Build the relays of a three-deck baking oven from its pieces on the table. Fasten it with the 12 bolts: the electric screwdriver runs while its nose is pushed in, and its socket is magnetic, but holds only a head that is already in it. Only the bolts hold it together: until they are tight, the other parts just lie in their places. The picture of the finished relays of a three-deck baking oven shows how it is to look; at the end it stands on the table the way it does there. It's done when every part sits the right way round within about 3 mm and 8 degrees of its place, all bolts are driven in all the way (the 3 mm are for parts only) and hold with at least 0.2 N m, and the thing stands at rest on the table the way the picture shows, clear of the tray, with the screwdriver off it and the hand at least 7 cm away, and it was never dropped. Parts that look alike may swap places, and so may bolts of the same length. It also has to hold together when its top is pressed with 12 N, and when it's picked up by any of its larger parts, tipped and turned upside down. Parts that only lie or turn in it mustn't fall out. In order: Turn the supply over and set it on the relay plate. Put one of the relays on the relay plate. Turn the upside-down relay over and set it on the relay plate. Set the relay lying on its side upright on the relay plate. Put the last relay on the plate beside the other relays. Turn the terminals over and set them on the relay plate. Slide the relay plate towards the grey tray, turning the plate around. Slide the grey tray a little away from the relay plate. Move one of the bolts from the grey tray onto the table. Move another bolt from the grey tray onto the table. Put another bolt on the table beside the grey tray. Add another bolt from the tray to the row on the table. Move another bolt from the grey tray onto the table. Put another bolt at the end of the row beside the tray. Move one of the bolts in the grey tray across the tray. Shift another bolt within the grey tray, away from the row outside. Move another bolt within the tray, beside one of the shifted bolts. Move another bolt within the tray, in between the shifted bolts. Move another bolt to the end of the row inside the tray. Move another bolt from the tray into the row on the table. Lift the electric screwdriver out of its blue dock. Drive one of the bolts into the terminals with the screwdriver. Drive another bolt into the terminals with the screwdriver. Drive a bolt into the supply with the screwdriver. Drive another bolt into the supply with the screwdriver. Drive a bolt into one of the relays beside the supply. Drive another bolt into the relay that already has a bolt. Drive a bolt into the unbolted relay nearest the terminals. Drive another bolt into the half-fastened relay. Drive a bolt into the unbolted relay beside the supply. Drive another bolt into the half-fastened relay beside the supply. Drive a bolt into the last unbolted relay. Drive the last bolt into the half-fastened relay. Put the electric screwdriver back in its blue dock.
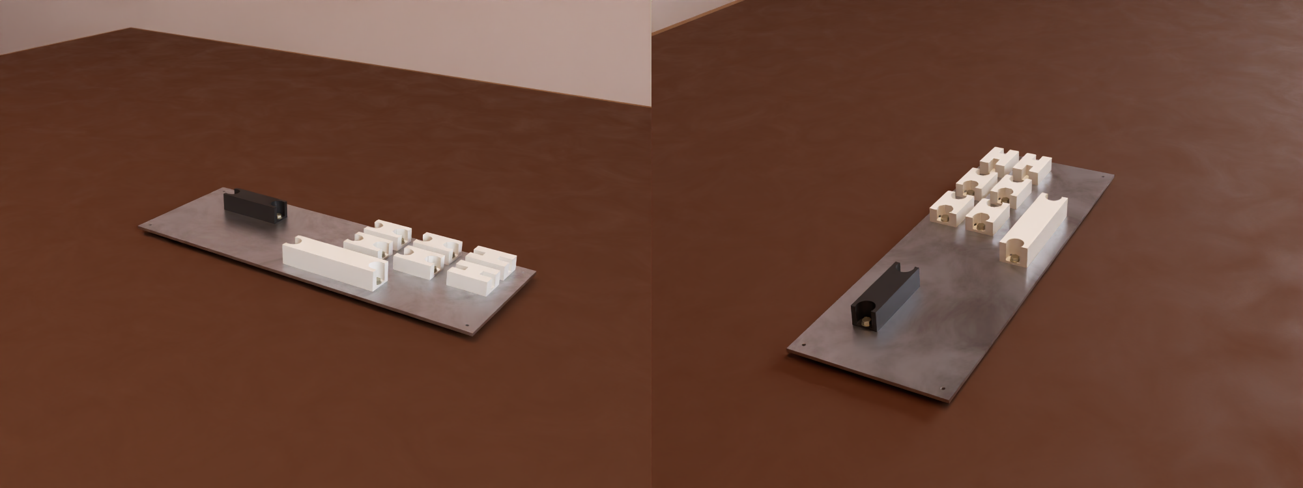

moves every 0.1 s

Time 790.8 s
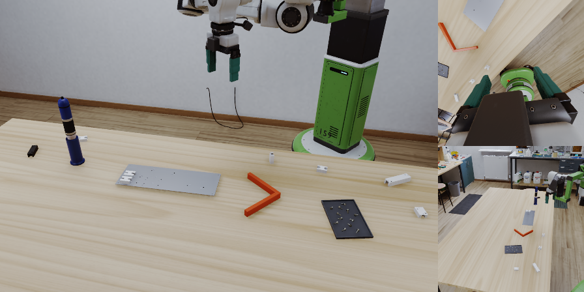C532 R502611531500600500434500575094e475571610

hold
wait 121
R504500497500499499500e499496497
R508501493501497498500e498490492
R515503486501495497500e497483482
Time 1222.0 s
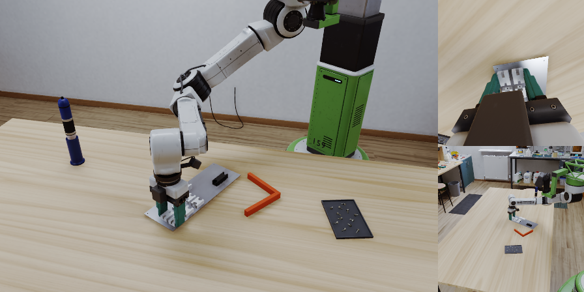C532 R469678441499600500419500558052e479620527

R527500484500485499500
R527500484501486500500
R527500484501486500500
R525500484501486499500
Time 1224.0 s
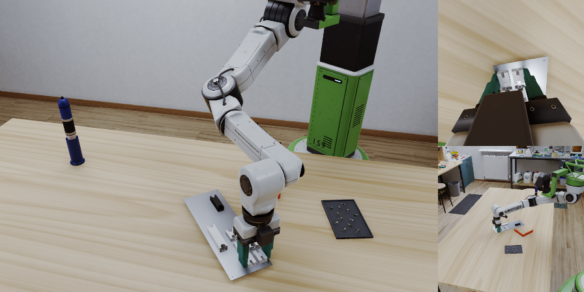C532 R523678407500600500410500455052e502610491

R528500487500488500500
R528500489500489500500
R528500490500490500500e518494487
R528500491500490500500
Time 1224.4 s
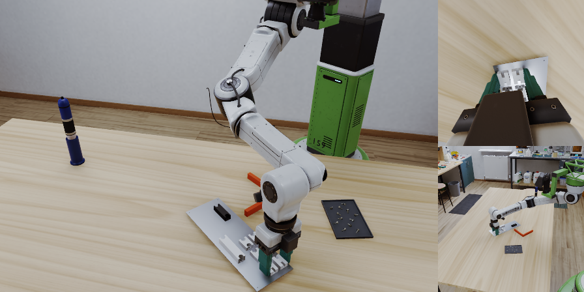C532 R534678402500600500419500441052e510608485

R529500492500491500500
R529500494500492500500
R530500495500492500500
R530500496500492500500
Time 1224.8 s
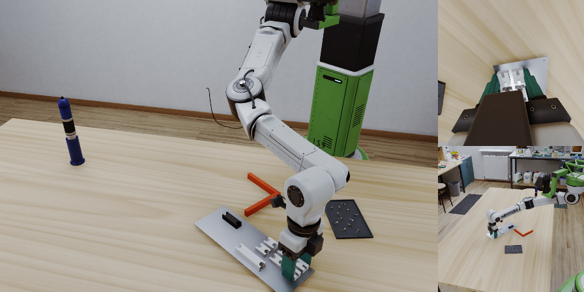C532 R546678399500600500427500431052e518607480

R530500496500492500500
R528500496500493500500
R526500497500494500500
R524500499500494500500
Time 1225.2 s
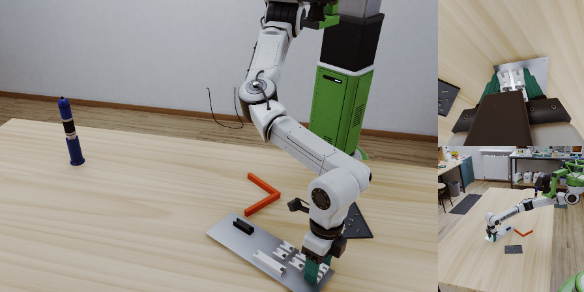C532 R558678398500600500435500424052e526607477

R521500500500495500500e513496495
R518500501500496501500
R514500501
R511500502500498500500
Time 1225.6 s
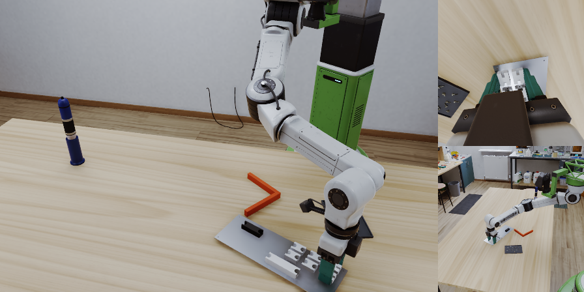C532 R565678398500600500439500420052e530606476

R507500503
R505500504
hold
R501499502
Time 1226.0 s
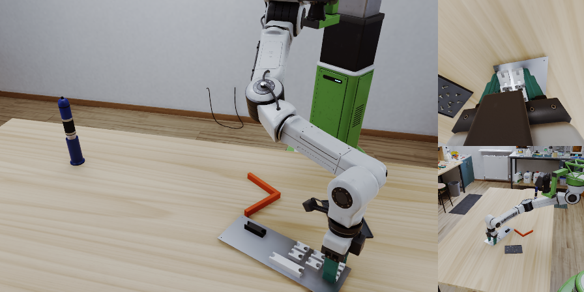C532 R566678399501600499440500420052e530606476

hold
R500499501
hold
hold
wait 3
